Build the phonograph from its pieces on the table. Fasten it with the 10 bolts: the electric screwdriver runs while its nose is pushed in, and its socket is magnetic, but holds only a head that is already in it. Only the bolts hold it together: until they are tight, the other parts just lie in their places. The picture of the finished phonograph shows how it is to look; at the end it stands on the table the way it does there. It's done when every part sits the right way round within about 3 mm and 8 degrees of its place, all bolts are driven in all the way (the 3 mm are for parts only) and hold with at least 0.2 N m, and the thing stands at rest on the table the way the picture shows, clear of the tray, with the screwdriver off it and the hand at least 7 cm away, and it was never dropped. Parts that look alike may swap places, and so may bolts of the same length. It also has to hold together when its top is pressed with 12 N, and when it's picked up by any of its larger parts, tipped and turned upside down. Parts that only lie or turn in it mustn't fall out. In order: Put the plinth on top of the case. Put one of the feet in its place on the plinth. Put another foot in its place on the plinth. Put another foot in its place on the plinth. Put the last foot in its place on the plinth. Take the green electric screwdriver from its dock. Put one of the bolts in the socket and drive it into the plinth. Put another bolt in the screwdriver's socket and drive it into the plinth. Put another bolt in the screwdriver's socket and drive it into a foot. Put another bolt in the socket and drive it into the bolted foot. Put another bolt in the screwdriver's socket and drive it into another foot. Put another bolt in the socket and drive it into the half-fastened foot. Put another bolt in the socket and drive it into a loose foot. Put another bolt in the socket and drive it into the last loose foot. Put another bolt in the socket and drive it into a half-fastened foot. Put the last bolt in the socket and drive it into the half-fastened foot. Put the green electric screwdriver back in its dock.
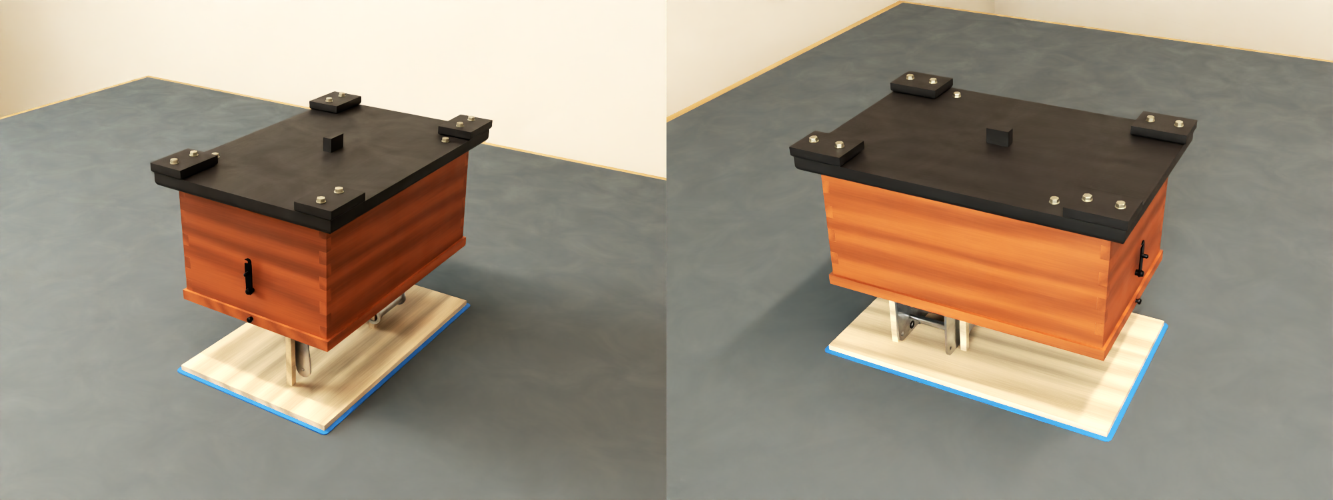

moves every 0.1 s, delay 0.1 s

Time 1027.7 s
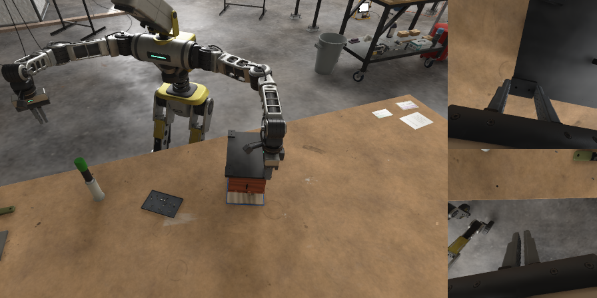C545 R320679467500600500414500449007e318641537 L541698414500600500506500600042e537640486

hold
L500500499
hold
L500495500
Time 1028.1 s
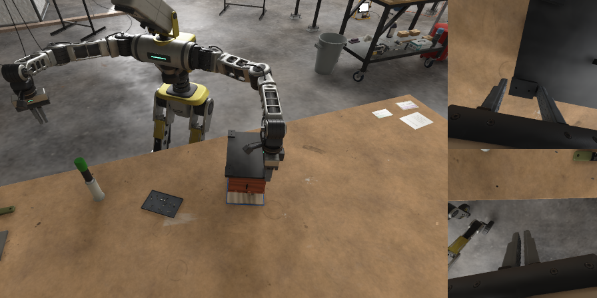C545 R320679467500600500414500449007e319641537 L541698414500600500506500600054e537639486

L500486500500500500506
L490480500500500501500
L475479500500500503500
L462482501500499505500
